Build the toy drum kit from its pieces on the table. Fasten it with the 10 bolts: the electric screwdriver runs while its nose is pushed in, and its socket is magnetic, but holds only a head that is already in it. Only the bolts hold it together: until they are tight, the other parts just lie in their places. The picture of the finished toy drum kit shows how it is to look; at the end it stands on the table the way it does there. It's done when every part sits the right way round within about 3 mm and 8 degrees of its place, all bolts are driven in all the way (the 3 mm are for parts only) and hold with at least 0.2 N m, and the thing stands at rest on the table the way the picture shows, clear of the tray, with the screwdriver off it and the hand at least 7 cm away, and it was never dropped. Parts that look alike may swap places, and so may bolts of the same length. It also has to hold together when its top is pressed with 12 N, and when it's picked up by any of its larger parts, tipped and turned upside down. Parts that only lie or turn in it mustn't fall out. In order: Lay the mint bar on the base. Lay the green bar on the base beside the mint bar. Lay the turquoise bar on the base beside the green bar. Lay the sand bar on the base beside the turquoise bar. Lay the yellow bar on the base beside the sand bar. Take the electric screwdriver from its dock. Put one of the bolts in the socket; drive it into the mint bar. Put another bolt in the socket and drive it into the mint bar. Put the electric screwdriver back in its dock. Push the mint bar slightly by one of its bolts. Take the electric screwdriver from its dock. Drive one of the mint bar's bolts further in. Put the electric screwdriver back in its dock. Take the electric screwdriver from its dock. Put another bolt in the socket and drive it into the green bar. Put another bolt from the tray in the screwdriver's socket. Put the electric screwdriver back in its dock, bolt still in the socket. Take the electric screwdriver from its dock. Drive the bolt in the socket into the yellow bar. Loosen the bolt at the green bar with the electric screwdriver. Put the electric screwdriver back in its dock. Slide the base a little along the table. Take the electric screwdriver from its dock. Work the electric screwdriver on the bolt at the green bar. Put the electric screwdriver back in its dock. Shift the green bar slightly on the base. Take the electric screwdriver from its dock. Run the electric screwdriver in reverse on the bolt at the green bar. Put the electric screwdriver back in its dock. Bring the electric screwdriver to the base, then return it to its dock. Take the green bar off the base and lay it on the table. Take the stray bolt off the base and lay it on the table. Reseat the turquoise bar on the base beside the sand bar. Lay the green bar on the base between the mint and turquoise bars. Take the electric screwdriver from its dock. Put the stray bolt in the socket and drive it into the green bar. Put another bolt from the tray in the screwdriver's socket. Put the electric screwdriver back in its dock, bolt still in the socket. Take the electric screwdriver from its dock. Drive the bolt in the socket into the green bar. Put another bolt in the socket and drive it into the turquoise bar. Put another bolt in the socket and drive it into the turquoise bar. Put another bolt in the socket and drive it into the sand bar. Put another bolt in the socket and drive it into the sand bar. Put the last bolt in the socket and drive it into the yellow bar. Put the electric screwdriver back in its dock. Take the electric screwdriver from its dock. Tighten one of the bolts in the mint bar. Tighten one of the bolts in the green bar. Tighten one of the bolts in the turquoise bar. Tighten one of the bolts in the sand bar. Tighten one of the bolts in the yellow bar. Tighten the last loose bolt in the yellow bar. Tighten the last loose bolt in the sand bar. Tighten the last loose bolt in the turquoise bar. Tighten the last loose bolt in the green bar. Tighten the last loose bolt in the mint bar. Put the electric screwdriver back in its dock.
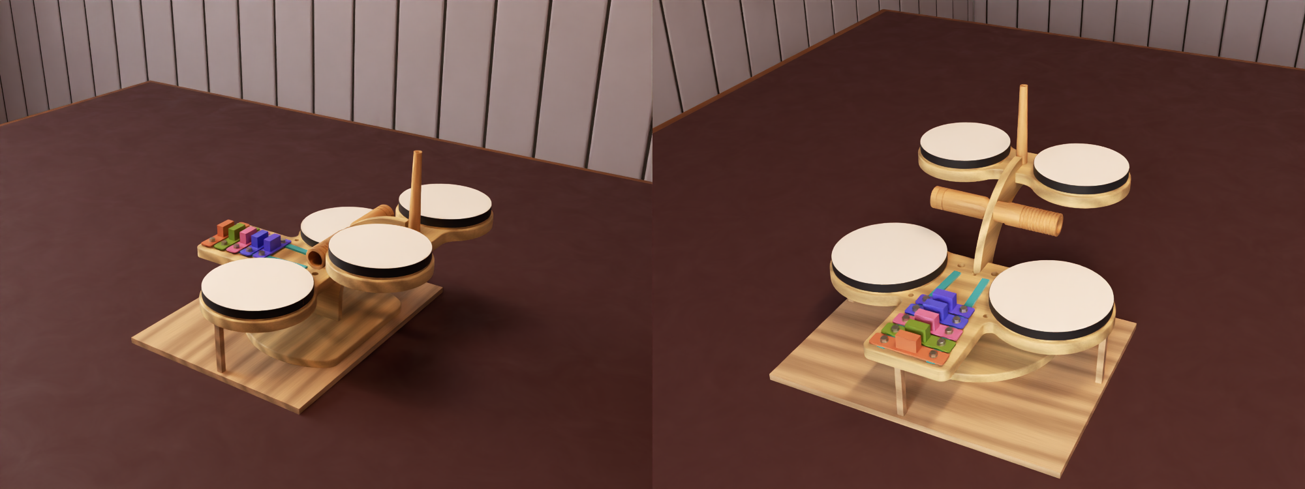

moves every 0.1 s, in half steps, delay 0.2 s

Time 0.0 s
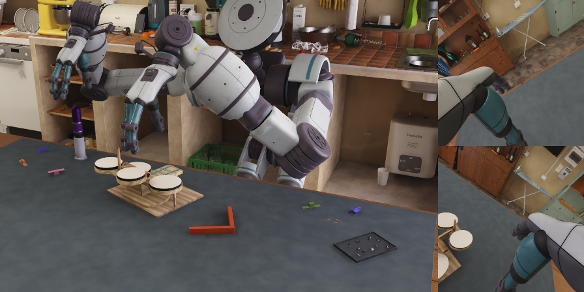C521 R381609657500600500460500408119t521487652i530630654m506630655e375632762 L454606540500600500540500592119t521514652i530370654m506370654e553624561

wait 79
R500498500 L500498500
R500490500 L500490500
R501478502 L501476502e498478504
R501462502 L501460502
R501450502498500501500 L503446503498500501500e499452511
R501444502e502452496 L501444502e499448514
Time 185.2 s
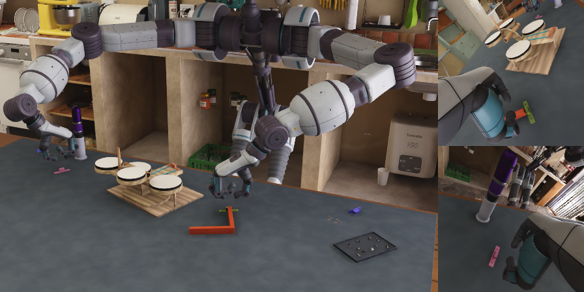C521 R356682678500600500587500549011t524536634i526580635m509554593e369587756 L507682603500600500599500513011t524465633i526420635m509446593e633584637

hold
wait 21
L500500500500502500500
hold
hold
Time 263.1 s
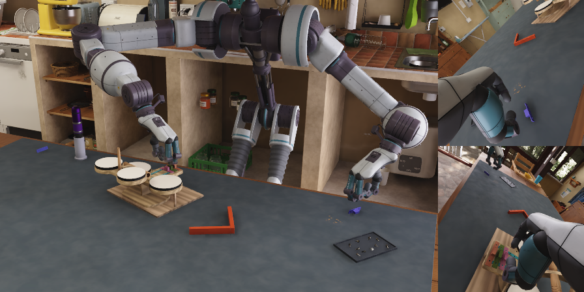C521 R454671648500600500568500427012t524535633i526581635m509554592e370592756 L609682602500600500585500553012t524465634i526419635m509446593e672655713

Re505552513
Re507552512
Re507550512
Re507552510
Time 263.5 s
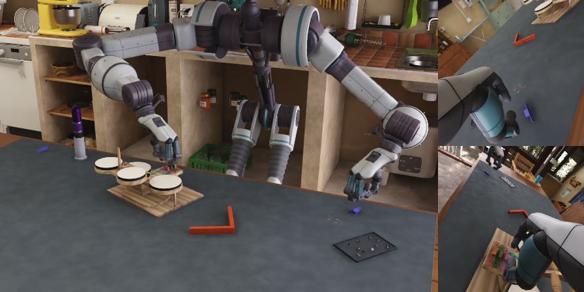C521 R454671648500600500568500427012t524535633i526581635m509554592e371603758 L609681601500600500585500553012t524465634i526419635m509446593e672655713

Re510552510
Re512552510
Re514552509
Re515556508
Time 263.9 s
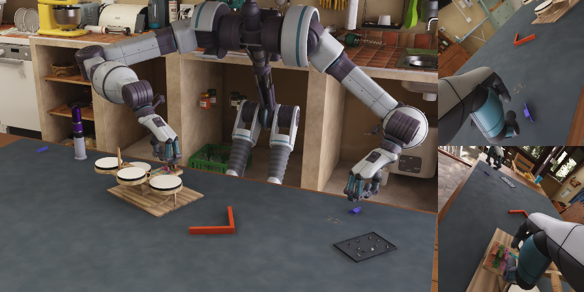C521 R454671648500600500568500427012t524535633i526581635m509554592e373613761 L609681601500600500585500553012t524465634i526419635m509446593e672655713

Re517554507
Re519556506
Re522556504
Re525558505
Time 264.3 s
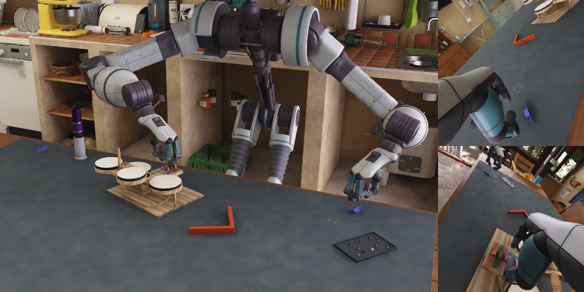C521 R454671648500600500568500427012t524535633i526581635m509554592e377625762 L609681601500600500585500553012t524465634i526419635m509446593e672655713

Re527558504
Re530560502
Re532560501
Re536560499
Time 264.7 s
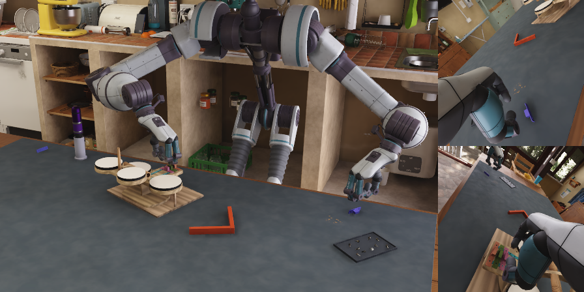C521 R454671648500600500568500427012t524535633i526581635m509554592e382637763 L609681601500600500585500553012t524465634i526419635m509446593e672655713

Re539562497
Re543562495
Re547562495
Re553562492
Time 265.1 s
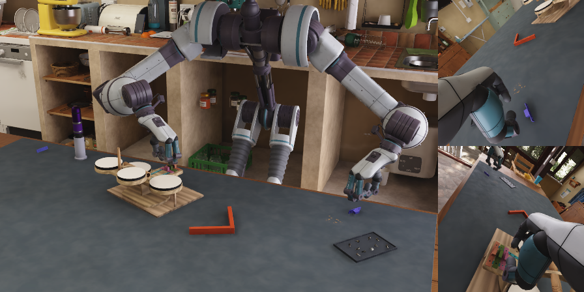C521 R454671648500600500568500427012t524535633i526581635m509554592e390650763 L609681601500600500585500553012t524465634i526419635m509446593e672655713

Re555560489
Re557560488
Re552550486
hold
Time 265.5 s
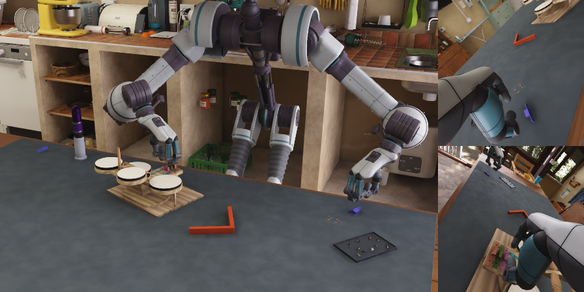C521 R454671648500600500568500427012t524535633i526581635m509554592e401663762 L609681601500600500585500553012t524465634i526419635m509446593e672655713

hold
hold
hold
hold
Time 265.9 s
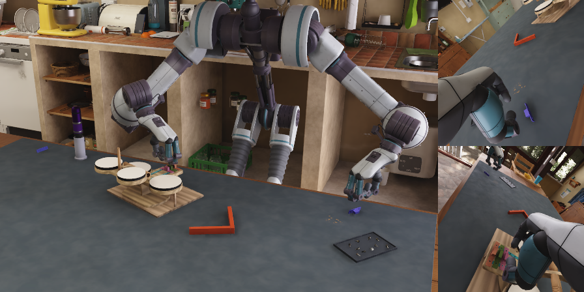C521 R454671648500600500568500427012t524535633i526581635m509554592e405666761 L609681601500600500585500553012t524465634i526419635m509446593e672655713

hold
R498498501t500501500
R495488503500502500500
R492472506500504500500
R484450513500506500500
R476432519500508500500
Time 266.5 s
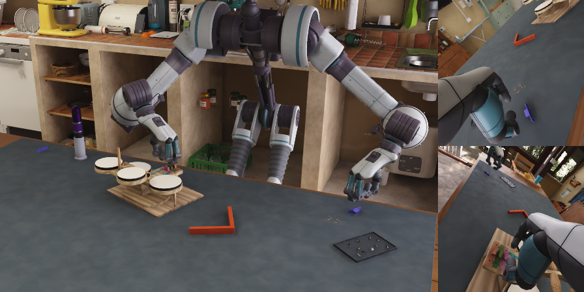C521 R453669649500600500567500426011t524536633i526581635m509554592e404665761 L609681601500600500585500553012t524465634i526419635m509446593e672655713

R473416521500510500500
R475410520502512499500e478470484
R472406520502512499500
R468412521502512499500
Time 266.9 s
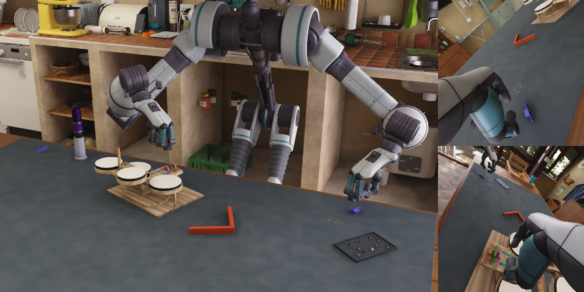C521 R448654652499600500562500422011t524536633i526581635m509554592e399660759 L609681601500600500585500553012t524465634i526419635m509446593e672655713

R458420527500514500500
R447434533500516500500
R436458537500516500500
R428480539502518499500e475484552
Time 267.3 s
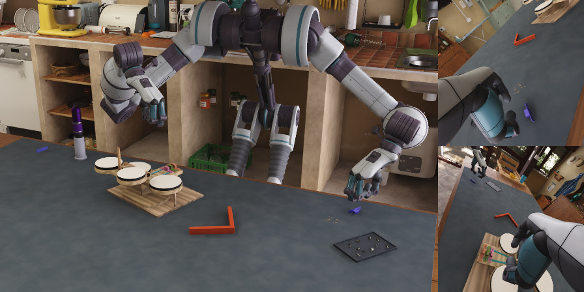C521 R441637658500600500554500416011t524536633i526581635m509554592e393652760 L609681601500600500585500553012t524465634i526419635m509446593e672655713

R420496545502520499500
R416500551501522502500
R414502555501524502500e481488587
R414504555500524500500
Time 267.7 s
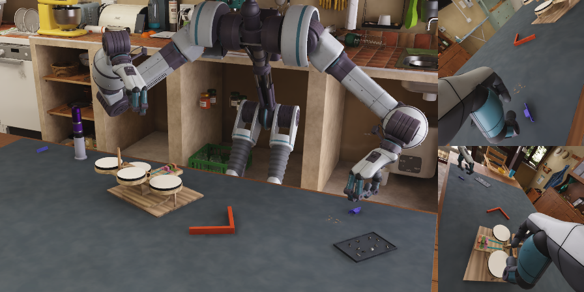C521 R423633668500600500541500409011t524536633i526581635m509554592e387649775 L609681601500600500585500553012t524465634i526419635m509446593e672655713

R414504555500524500500
R415500557501524502500e495486580
R415498557503522501500
R413498558503522501500
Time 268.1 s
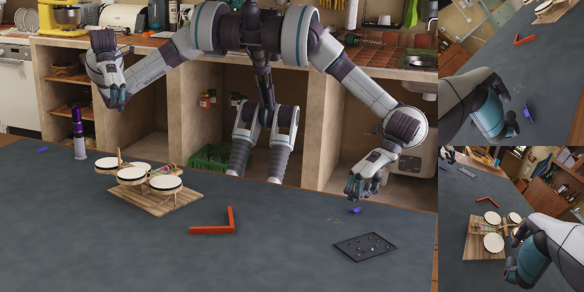C521 R405633680500600499524499403011t524536633i526581635m509554592e386647793 L609681601500600500585500553012t524465634i526419635m509446593e672655713

R411496554501524502500e504494559
R412496552501524502500
R411500550501524502500
R412502552503524501500e510504540
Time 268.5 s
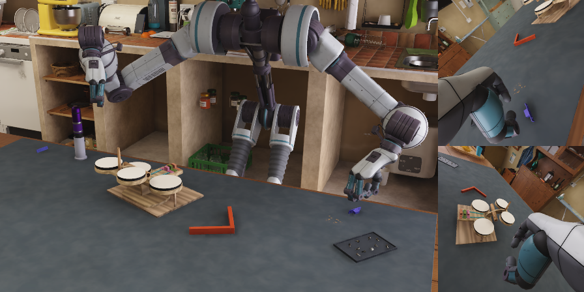C521 R389632690501600499509499400011t524536633i526581635m509554592e387646806 L609681602500600500585500553012t524465634i526419635m509446593e672655713

R416504554503524501500
R417502558501524502500
R416500559501524502500
R415500557501522502500
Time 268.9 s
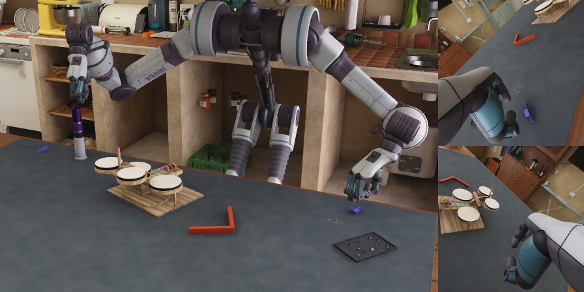C521 R371632701501600500492500400011t524536633i526581635m509554592e390648814 L609681601500600500585500553012t524465634i526419635m509446593e672655713

R414500555503522501500e508502519
R413502553503524501500
R411502554501524502500
R413504553501524502500
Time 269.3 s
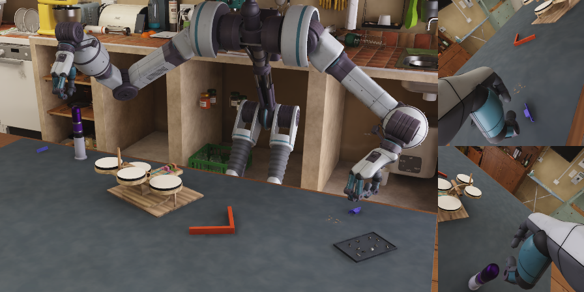C521 R351632714501600500474500404011t524536633i526581635m509554592e392648819 L609681601500600500585500553012t524465634i526419635m509446593e672655713

R418512551501524502500
R424524545501522502500
R436542537501520502500
R445558529503518501500
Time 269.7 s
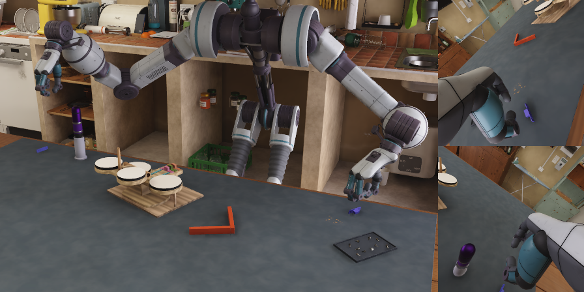C521 R335633724501600499460500409011t524536633i526581635m509554592e393648822 L609681602500600500585500553012t524465634i526419635m509446593e672655713

R454576525501518502500
R462590523501518502500
R467600522501516502500
R469602523501516502500e543546504
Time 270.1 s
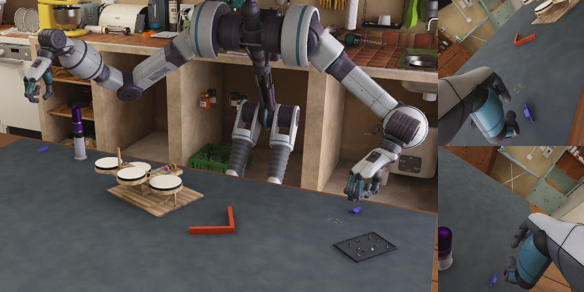C521 R323649731501600500446500416011t524536633i526581635m509554592e398654825 L609681601500600500585500553012t524465634i526419635m509446593e672655713

R471604522501516502500
R472600520501516502500
R473588517501516502500
R475576513501514502500
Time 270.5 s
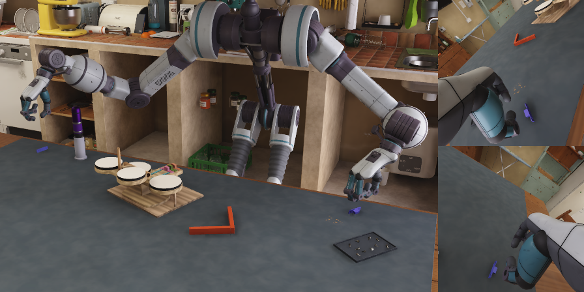C521 R317667736501600500438500421011t524536633i526581635m509554592e406662826 L609681601500600500585500553012t524465634i526419635m509446593e672655713

R481556508499510503500
R492538502
R497518499501502502500
hold
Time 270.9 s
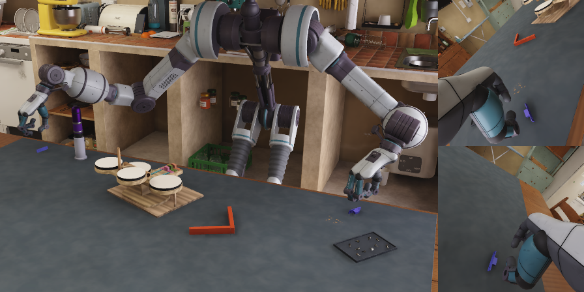C521 R312681738500600500432500427011t524536633i526581635m509554592e410666826 L609681601500600500585500553012t524465634i526419635m509446593e672655713

hold
hold
R500502500
hold
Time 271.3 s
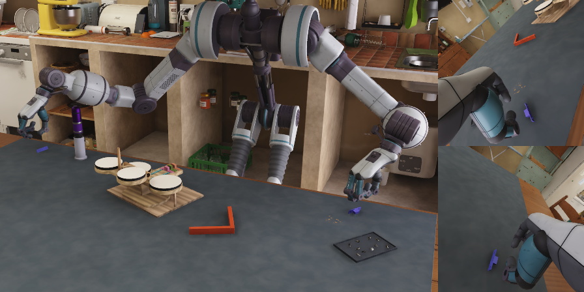C521 R312682738500600500431500427011t524536633i526581635m509554592e410666826 L609681601500600500585500553012t524465634i526419635m509446593e672655713

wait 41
R500502500
R503510501500498500500
R505524502500494500500
R505538502499490498500
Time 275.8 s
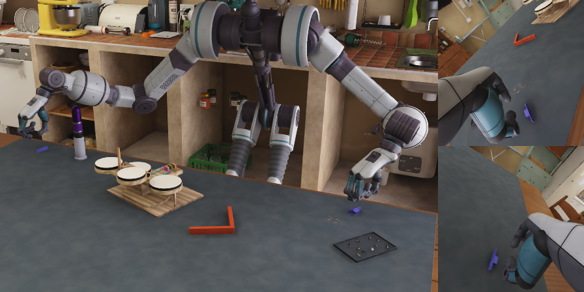C521 R312683738500600500432500427011t524536633i526581635m509554592e411666826 L609681601500600500585500553012t524465634i526419635m509446593e672655713

R508546502499490498500
R506544503500492500500
R506536503500494500500
R504526503
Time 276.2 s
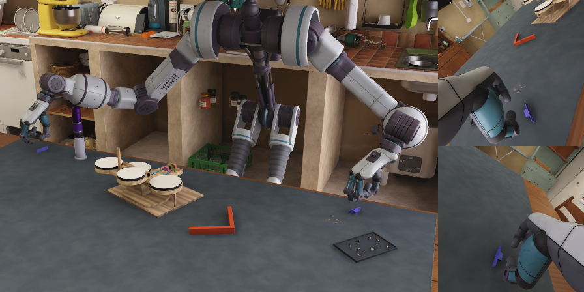C521 R314690739500600500436500423011t524536633i526581635m509554592e413668827 L609681601500600500585500553012t524465634i526419635m509446593e672655713

R501520502
R498514501
R499510498
R499506498
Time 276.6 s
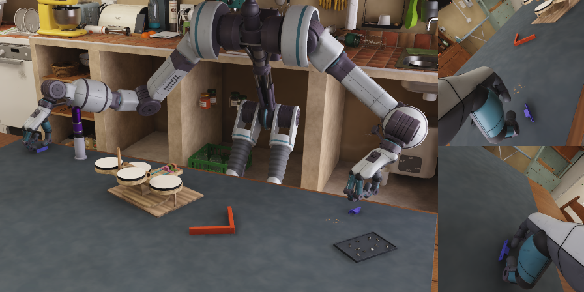C521 R314696739500600500438500422011t524536633i526581635m509554592e415669827 L609681601500600500585500553012t524465634i526419635m509446593e672655713

Ri499500500e504506495
hold
hold
R500502500500498500500
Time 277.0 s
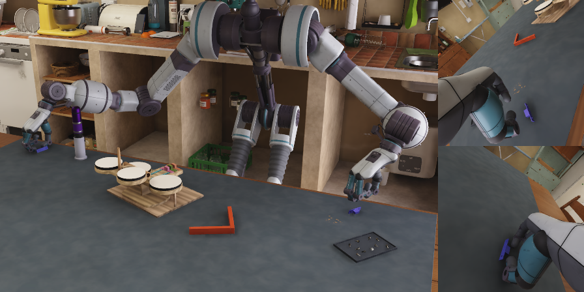C521 R314696739500600500438500422011t524536633i526580635m509554592e415670826 L609681601500600500584500553012t524465634i526419635m509446593e672655713

hold
R501502502500500500500i500501501
hold
R500500500
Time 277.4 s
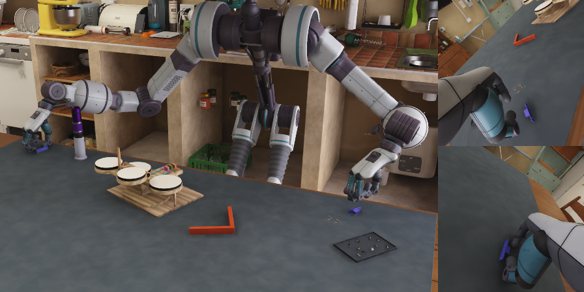C521 R314696739500600500438500421011t524536633i526581635m509554592e415670826 L609681601500600500585500553012t524465634i526419635m509446593e672655713

R502500499i499500501
R504498495
R508496494
R510496493
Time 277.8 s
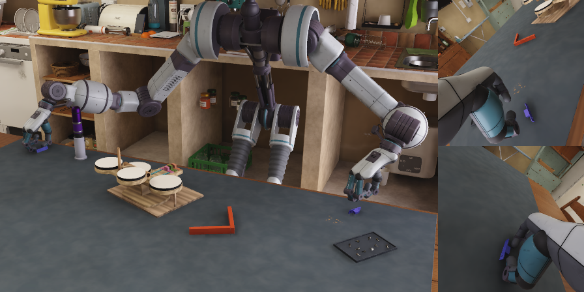C521 R315696739500600500438500421011t524536633i526581636m509554592e415670827 L609681601500600500585500553012t524465634i526419635m509446593e672655713

R510498493
R511498492i500500499
R513500491
R513500491
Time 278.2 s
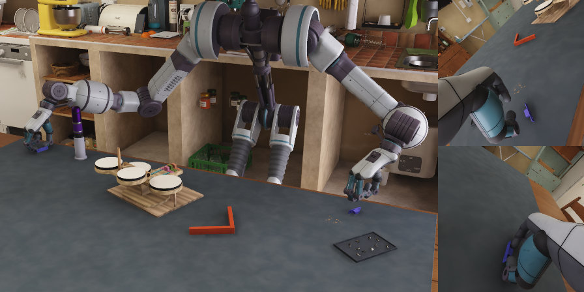C521 R317695737500600500438500422011t524536633i526581636m509554592e416670826 L609681601500600500585500553012t524465634i526419635m509446593e672655713

R511500492
R510500493
R510502493
hold
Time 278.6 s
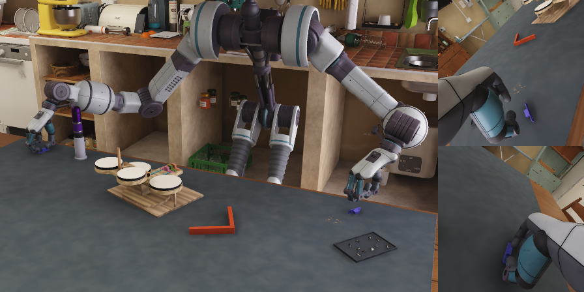C521 R319695735500600500438500422011t524536633i526581635m509554592e417671826 L609681601500600500585500553012t524465634i526419635m509446593e672655713

hold
R500500500
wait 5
Rt500502500i500498500
Rt500501500i500499500
Rt500502499i500498499m500500497
Ri500498499m500499496
Rm500500496
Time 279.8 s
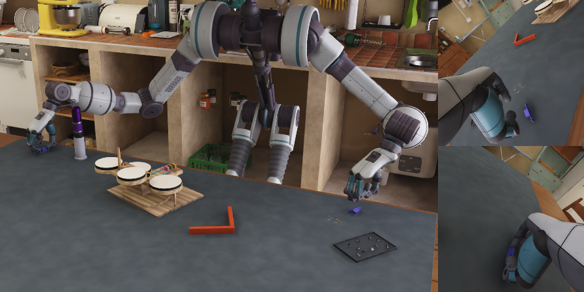C521 R320696735500600500438500421009t524537633i526580635m509554592e417672826 L609681601500600500585500553012t524465634i526419635m509446593e672655713

Rt500501500i500499500m500500496
Rt500501500i500499500m500500496
Rt500501500m500500496
Rt500501500i500499500m500501497
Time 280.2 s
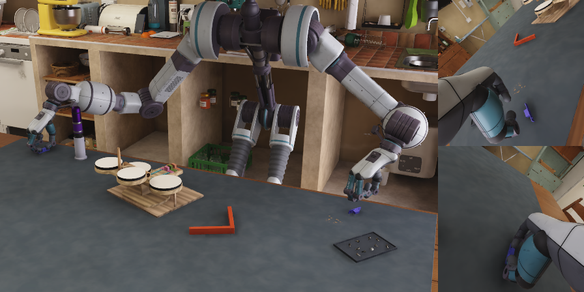C521 R320696735500600500438500421007t524539632i526578634m509554586e417672826 L609681601500600500585500553012t524465634i526419635m509446593e672655713

Rt500501500i500499500
Rt500502500i500499500
Ri500499500
Ri500499500
hold
Ri500498500
Rt500502500
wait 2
Rt500502499
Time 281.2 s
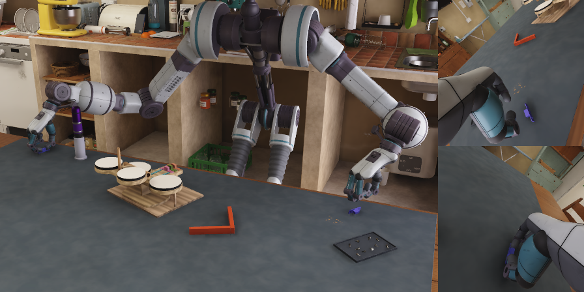C521 R320695735500600500438500421004t524541633i527576634m509555583e417672826 L609681601500600500585500553012t524465634i526419635m509446593e672655713

Ri500498499
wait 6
R500496500
R502490499
R505474497500498500500
R511456494500496500500
R514436492500494500500
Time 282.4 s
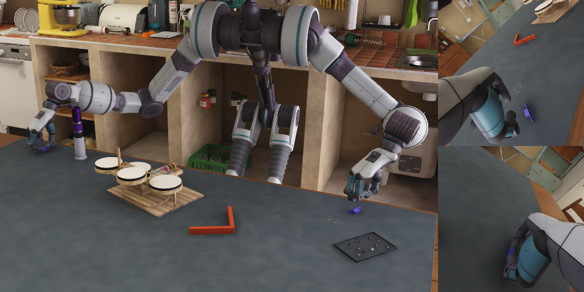C521 R320693734500600500438500421004t524541633i527576635m509555583e417671827 L609681601500600500585500553012t524465634i526419635m509446593e672655713

R518420488500492500500
R525410482500490500500e470476495
R529404478500488500500
R532406479501488497500
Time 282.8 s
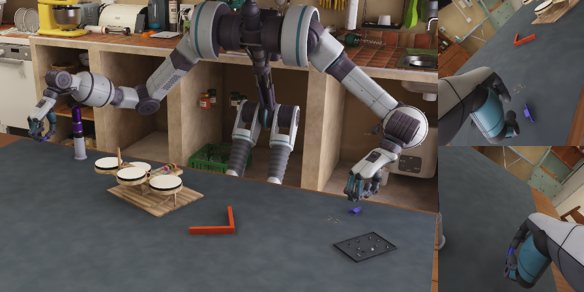C521 R324677732499600500443499418004t524541633i527576634m509555583e412667827 L609681601500600500585500553012t524465634i526419635m509446593e672655713

R532408479501488497500
R532408479499488498500
R534406479500488500500
R534404479502488499500e457462482
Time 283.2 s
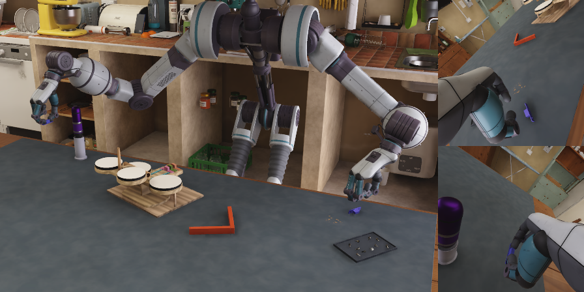C521 R331658727499600500450499413004t524541633i527576634m509555583e404660826 L609681601500600500585500553012t524465634i526419635m509446593e672655713

R532402479501488497500
R535412472499486498500
R544430467499484498500
R560454459499482498500
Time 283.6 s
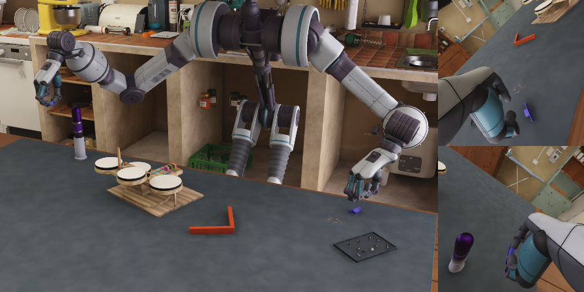C521 R338638723499600500458500409004t524541633i527576634m509555583e396652823 L609681601500600500585500553012t524465634i526419635m509446593e672655713

R573472450499480498500
R583490442499478498500
R587502438499476498500
R585506439499476498500e492500472
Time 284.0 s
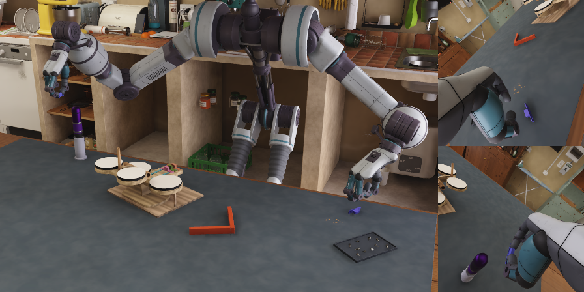C521 R355632711499600500473500404004t524541633i527576634m509555583e391648819 L609681601500600500585500553012t524465634i526419635m509446593e672655713

R578502442499478498500
R577500445499478498500
R582502445499478498500
R583502444499476498500e490500460
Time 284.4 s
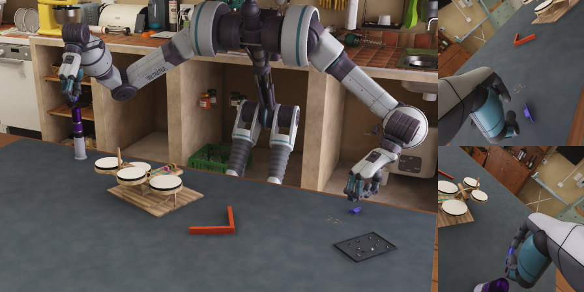C521 R370632701499600501487500401004t524541633i527576634m509555583e389647814 L609681601501600500585500553012t524465634i526419635m509446593e672655713

R583502444499476498500
R581500443499478498500
R579498444499478498500
R581498443496478497500e495506439
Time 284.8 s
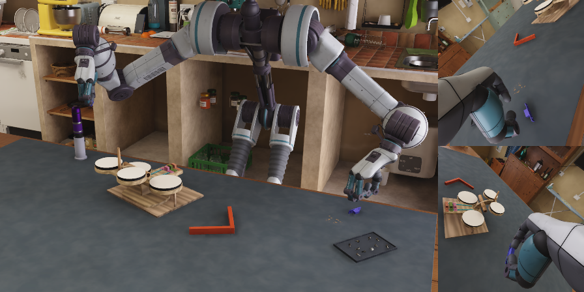C521 R387633689499600501504501400004t524541633i527576634m509555583e386645805 L609681601501600500585499553012t524465634i526419635m509446593e672655713

R583502444496476497500t501502500
R587504442499476498500
R587500442499476498500e505514420
R583500444499478498500
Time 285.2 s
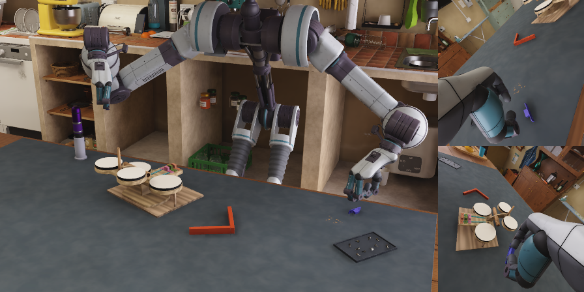C521 R404633678499600501520501402004t525541633i527576634m509555583e384645792 L609681601501600500585499553012t524465634i526419635m509446593e672655713

R581500448499478498500
R581498448499478498500
R582498445499478498500e524516413
R581504443497476499500t500502499
